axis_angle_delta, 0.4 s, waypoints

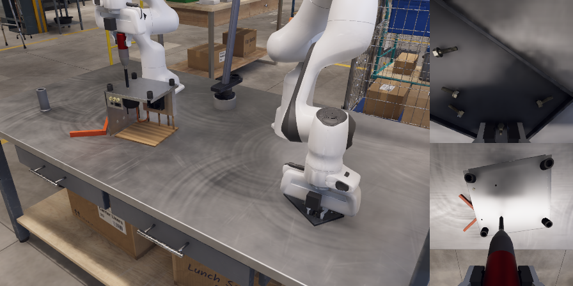R 437 -116 1115, -1 0 -100, 0 100 0, 34. L 482 620 775, 0 0 -100, -4 100 0, 12. Camera 1266 853 1408, -71 -51 -48, -58 81 0

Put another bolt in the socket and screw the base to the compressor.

right position: 0.0 0.0 -0.2; gripper: 0.0
left position: 0.0 0.0 0.0
